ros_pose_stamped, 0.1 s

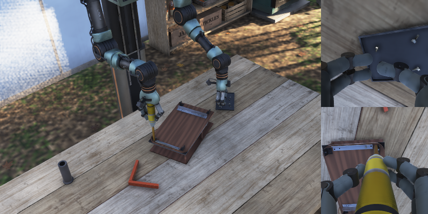R 469 -265 976, 1 -1 -100, -93 -36 -1, 24, tips 0 -20 144, 12 20 146, -12 22 146. L 461 191 789, 16 -9 -98, -45 88 -16, 6, tips 0 12 129, 12 -11 131, -12 -11 130. Base. Camera 1488 -938 2012, -63 45 -63, 63 77 -8
right_pose: {position: {x: 0.4688, y: -0.2653, z: 0.9757}, orientation: {x: 0.824, y: -0.567, z: 0.005, w: 0.001}}
right_gripper: {position: 0.0238}
right_thumb: {thumb_x: 0.0000, thumb_y: -0.0200, thumb_z: 0.1444}
right_index: {index_x: 0.0115, index_y: 0.0202, index_z: 0.1457}
right_middle: {middle_x: -0.0115, middle_y: 0.0217, middle_z: 0.1463}
left_pose: {position: {x: 0.4608, y: 0.1906, z: 0.7889}, orientation: {x: -0.237, y: 0.967, z: -0.063, w: 0.069}}
left_gripper: {position: 0.0059}
left_thumb: {thumb_x: 0.0000, thumb_y: 0.0120, thumb_z: 0.1293}
left_index: {index_x: 0.0115, index_y: -0.0108, index_z: 0.1307}
left_middle: {middle_x: -0.0115, middle_y: -0.0113, middle_z: 0.1304}
base: {forward: 0.0000, left: 0.0000, turn_left: 0.000}

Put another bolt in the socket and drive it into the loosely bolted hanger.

right_pose: {position: {x: 0.4658, y: -0.2648, z: 0.9659}, orientation: {x: 0.824, y: -0.567, z: -0.001, w: -0.002}}
right_gripper: {position: 0.0087}
right_thumb: {thumb_x: 0.0000, thumb_y: 0.0039, thumb_z: 0.1335}
right_index: {index_x: 0.0115, index_y: 0.0008, index_z: 0.1389}
right_middle: {middle_x: -0.0115, middle_y: 0.0002, middle_z: 0.1385}
left_pose: {position: {x: 0.4611, y: 0.1901, z: 0.7887}, orientation: {x: -0.237, y: 0.967, z: -0.063, w: 0.069}}
left_gripper: {position: 0.0065}
left_thumb: {thumb_x: 0.0000, thumb_y: 0.0125, thumb_z: 0.1294}
left_index: {index_x: 0.0115, index_y: -0.0110, index_z: 0.1306}
left_middle: {middle_x: -0.0115, middle_y: -0.0114, middle_z: 0.1303}
